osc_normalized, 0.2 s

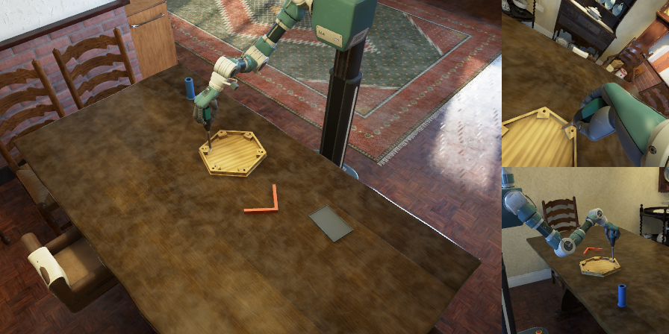R 655 -133 976, 9 9 -99, 98 -21 7, 25, tips 14 26 124, 23 64 125, 5 68 125, -10 43 56, -22 42 51. Base. Camera 1360 918 2011, -46 -52 -72, -73 68 -2

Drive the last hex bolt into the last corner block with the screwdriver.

[-0.004, 0.050, 0.002, 0.000, 0.000, 0.000, 0.80, 0.000, 0.000, 0.000, 0.000, 0.000, 0.000, 0.000, 0.000, 0.000, 0.000, 0.000, 0.000, 0.000, 0.000, 0.000, 0.000, 0.000, 0.000]
